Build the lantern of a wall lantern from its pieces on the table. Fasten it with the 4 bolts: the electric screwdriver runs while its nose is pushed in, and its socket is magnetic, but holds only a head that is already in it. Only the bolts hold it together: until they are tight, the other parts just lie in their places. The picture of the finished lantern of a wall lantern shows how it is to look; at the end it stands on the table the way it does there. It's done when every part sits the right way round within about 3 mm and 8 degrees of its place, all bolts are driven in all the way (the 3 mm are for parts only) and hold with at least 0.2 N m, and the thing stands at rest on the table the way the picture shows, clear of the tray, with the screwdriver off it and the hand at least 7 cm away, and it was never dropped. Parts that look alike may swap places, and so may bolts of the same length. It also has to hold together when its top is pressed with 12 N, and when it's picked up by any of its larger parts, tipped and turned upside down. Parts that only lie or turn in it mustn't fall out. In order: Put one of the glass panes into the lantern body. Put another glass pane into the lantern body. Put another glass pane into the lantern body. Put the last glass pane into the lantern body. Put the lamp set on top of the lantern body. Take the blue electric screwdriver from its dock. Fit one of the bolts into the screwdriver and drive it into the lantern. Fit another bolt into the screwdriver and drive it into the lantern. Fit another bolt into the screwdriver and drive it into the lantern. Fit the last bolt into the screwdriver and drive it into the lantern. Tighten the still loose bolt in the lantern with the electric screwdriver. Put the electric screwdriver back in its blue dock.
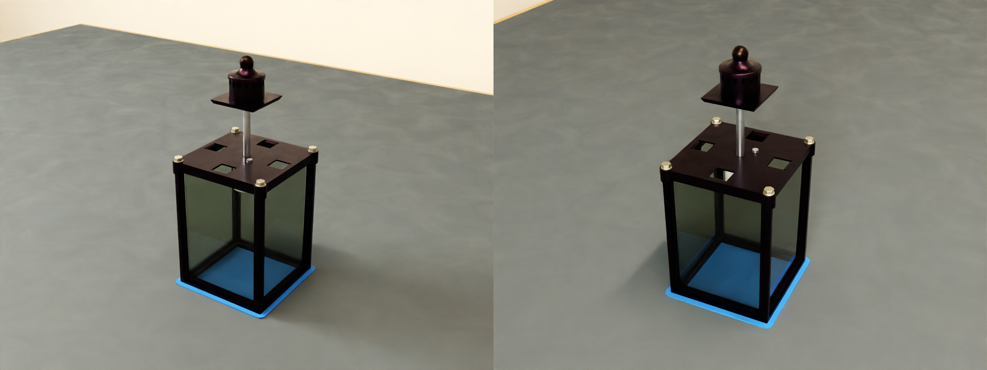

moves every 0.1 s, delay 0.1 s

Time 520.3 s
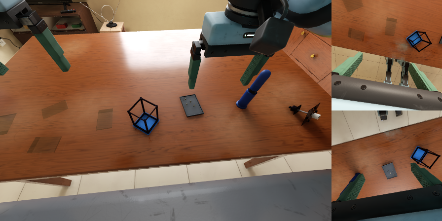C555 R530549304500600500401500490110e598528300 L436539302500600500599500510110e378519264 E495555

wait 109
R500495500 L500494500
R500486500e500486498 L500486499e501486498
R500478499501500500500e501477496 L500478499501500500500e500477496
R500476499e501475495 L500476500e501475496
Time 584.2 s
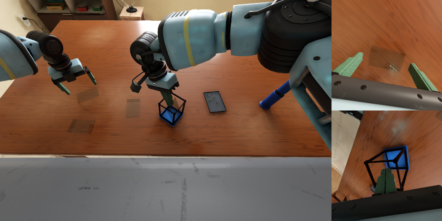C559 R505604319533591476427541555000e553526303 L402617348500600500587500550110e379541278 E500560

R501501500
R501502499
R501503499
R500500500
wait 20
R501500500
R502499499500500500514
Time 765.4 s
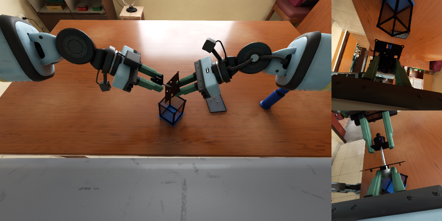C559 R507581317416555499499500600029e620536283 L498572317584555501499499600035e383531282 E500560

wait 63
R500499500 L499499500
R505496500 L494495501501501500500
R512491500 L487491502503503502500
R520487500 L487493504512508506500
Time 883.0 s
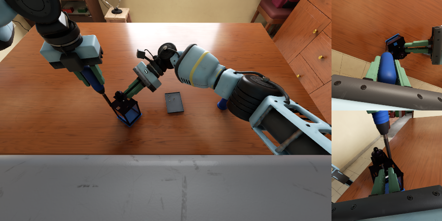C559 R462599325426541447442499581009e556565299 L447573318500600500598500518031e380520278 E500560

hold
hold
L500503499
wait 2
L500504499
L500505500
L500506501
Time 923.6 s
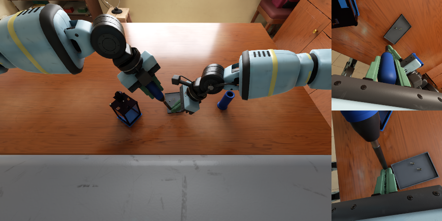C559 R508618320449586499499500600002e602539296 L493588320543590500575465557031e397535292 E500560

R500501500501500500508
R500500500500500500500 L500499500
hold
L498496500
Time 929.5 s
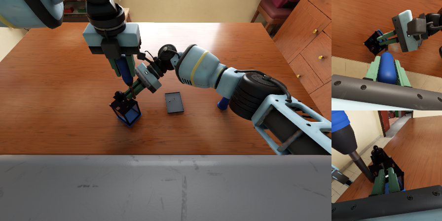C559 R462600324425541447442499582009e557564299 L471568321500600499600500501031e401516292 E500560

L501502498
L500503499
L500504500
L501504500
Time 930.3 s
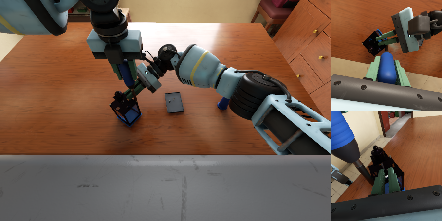C559 R462600324425541447442499582009e557564299 L472571321500600499600500501031e401518292 E500560

hold
L500501500
L500501500
L500502500
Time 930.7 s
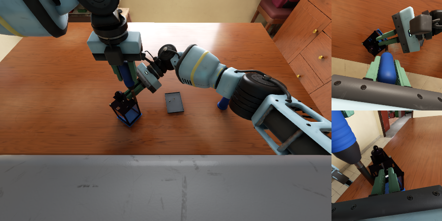C559 R462600324425541447442499582009e557564299 L472572321500600499600500501031e400518292 E500560

L500499500
hold
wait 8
L500498500
hold
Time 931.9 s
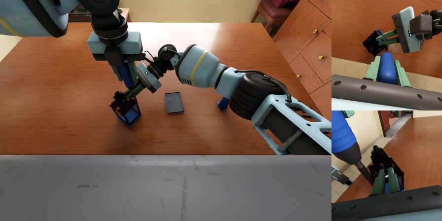C559 R462600324425541447442499582009e557564299 L472572321500600499600500501031e400518292 E500560

L501498501
L501500501
L500501500
hold
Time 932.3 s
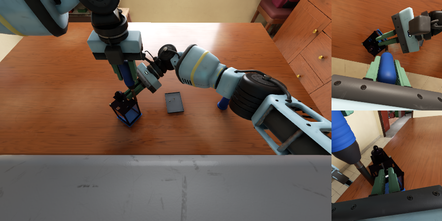C559 R462600324425541447442499582009e557564299 L472571321500600499600500501031e401518292 E500560

L500501500
L500502500
hold
L500501499
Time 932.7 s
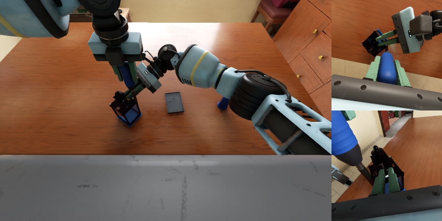C559 R462600324425541447442499582009e557564299 L472572321500600499600500501031e401519292 E500560

hold
L501501500
L500499500
L500499500
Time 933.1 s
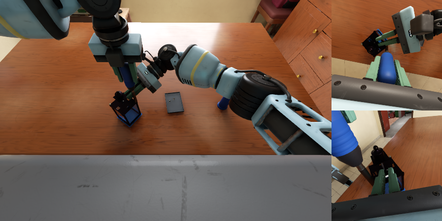C559 R462600324425541447442499582009e557564299 L472573321499600499600501501031e401519292 E500560

hold
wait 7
L500500501
hold
L500501500
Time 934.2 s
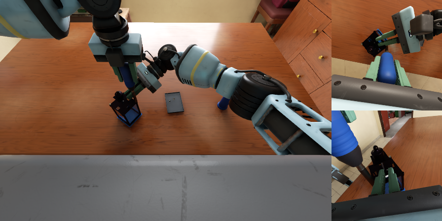C559 R462600324425541447442499582009e557564299 L472573321499600499600501501031e401519292 E500560

L500503500
L499504500
L499505500
hold
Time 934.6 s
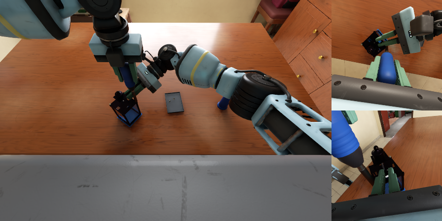C559 R462600324425541447442499582009e557564299 L472573321499600499600501501031e400519292 E500560

L500505500
hold
hold
hold
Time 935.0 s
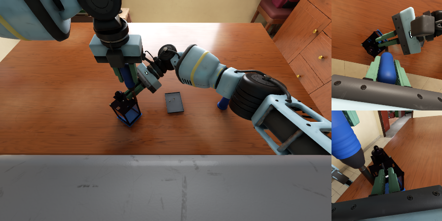C559 R462600324425541447442499582009e557564299 L472574321500600499600500501031e400519293 E500560

hold
hold
L499504499
hold
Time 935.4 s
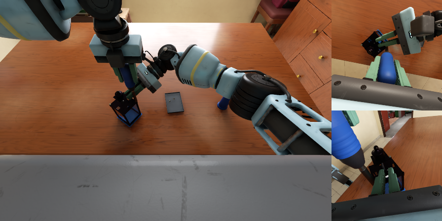C559 R462600324425541447442499582009e557564299 L472574321499600499600501501031e400519293 E500560

hold
L500504500
hold
hold
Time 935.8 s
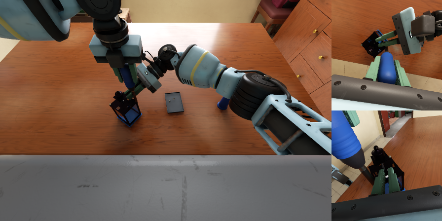C559 R462600324425541447442499582009e557564299 L472574321500600499600500501031e400519292 E500560

L500505500
hold
hold
L500504499
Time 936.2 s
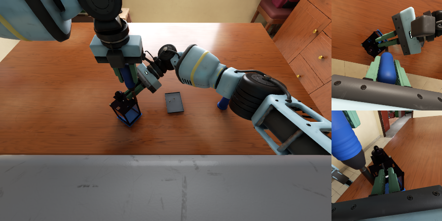C559 R462600324425541447442499582009e557564299 L472574321499600499600501501031e400520293 E500560

hold
hold
hold
hold
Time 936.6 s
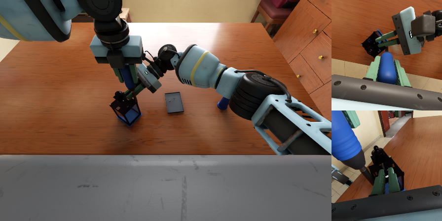C559 R462600324425541447442499582009e557564299 L472574321499600500600501501031e400520293 E500560

hold
hold
L500505499
hold
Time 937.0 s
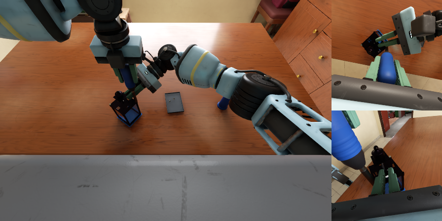C559 R462600324425541447442499582009e557564299 L472574321499600500600501501031e400520293 E500560

hold
hold
L499505500
hold
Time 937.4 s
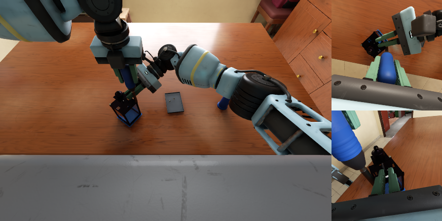C559 R462600324425541447442499582009e557564299 L472574321499600500600501501031e400520293 E500560

hold
hold
hold
hold
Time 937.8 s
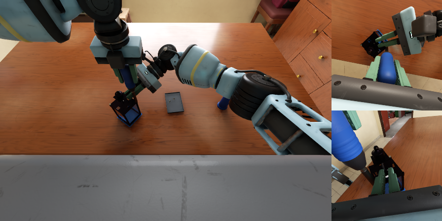C559 R462600324425541447442499582009e557564299 L472574321500600499600500501031e400520293 E500560

hold
hold
hold
hold
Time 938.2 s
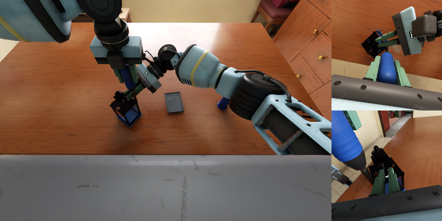C559 R462600324425541447442499582009e557564299 L471574321500600499600500501031e400520293 E500560

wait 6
R500501500
R500502500500501500500
R500504500
R500505501
R499504501
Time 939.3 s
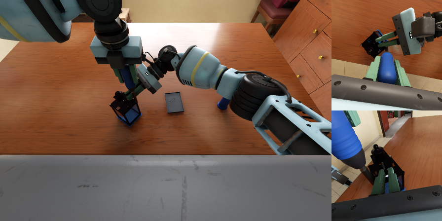C559 R462601324425541448443499582009e557564299 L471574321500600499600500501031e400520293 E500560

hold
R500502500
R500503500
R500500500 L500500500500500500500
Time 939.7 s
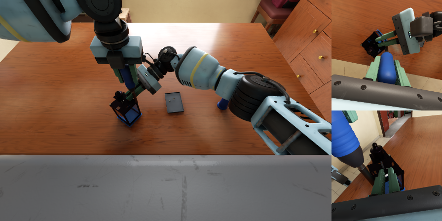C559 R462601324425540448443499582009e557565299 L471574321500600499600500501031e400520293 E500560

hold
hold
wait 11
R500501501
L500500500
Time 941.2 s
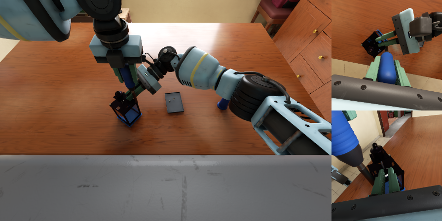C559 R462601324425541448443499582009e557565299 L472574321500600499600500501031e400520292 E500560

R500501500 L500496500
L500492500
L500486500
R503498501 L500485500
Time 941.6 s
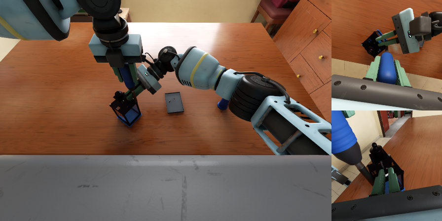C559 R462601324425540448443499582009e557564299 L472573321500600499600500501031e400519292 E500560

R507494505 L500485500
R515490511 L501489500
R525490517500500499500
R531495520496503493500 L500498500
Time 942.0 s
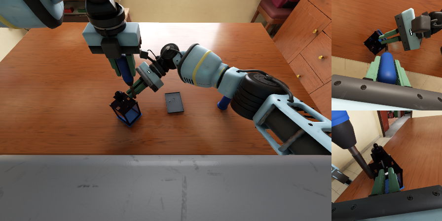C559 R466599327425541448443499582009e559563299 L472567321500600499600500501031e401517292 E500560

R532503518491509483500
R528510513487514475500
R521513507485518471500
R517515503485520470500
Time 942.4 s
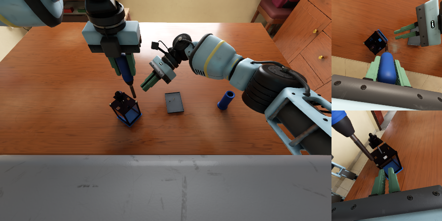C559 R479600334429551452456521587009e565558301 L472566321500600499600500501031e401516292 E500560

R517516502486522470500
R518516502487524471500 L500500500
R517515502489526472500e509477503
R517515502490528473500
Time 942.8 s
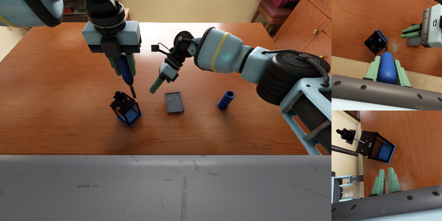C559 R486606336442571460501550587009e570551303 L472566321500600499600500501031e401517292 E500560

R518514502491529474500
R518515503493530475500
R517514504495532476500
R517514503496533477500
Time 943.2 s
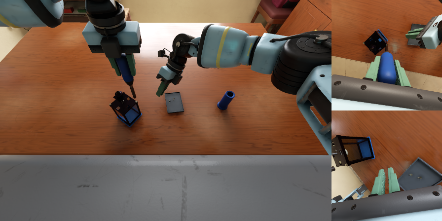C559 R493612336456585470549551571009e572541304 L472567321500600499600500501031e401517292 E500560

R518514503498534478500e490475501
R519514503500534479500
R518513504502535481500
R518513504503535483500e491490500
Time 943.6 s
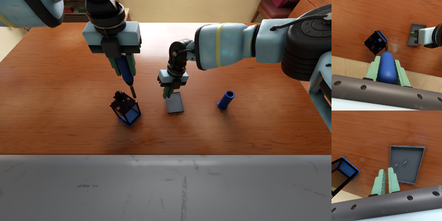C559 R502619338478596485593525528009e568531304 L472567321500600499600500501031e401517292 E500560

R517511504504532485500e496499500
R514509502505527488500e499505500
R509506502504519491500
R505504502503512495500
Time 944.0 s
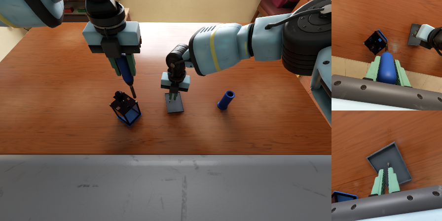C559 R508624340494600496599505487009e566529304 L472567321500600499600500501031e401516292 E500560

hold
hold
hold
hold
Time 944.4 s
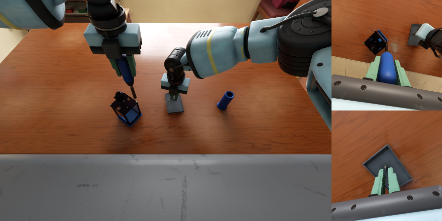C559 R510626341500600500596500472009e565530305 L472568322500600499600500501031e401517292 E500560

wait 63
R500501501
R501502503500501500500
R501502504
R501502505500501500500
R500503504500501500500
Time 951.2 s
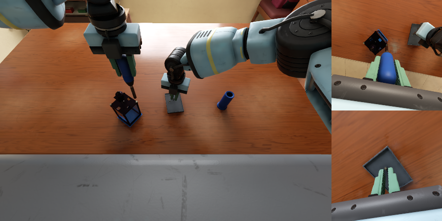C559 R510627342500600500596500472009e564531305 L472568322500600499600500501031e401517292 E500560

R500504502
R499504500
R499504500
R500504500
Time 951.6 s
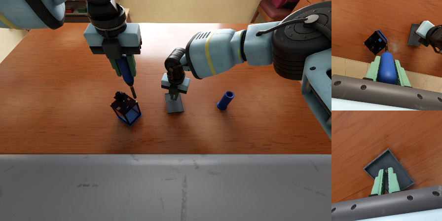C559 R510628343500600500596500471009e564533305 L472568322500600499600500501031e401517292 E500560

R501503500
R500502500
R500502500
hold
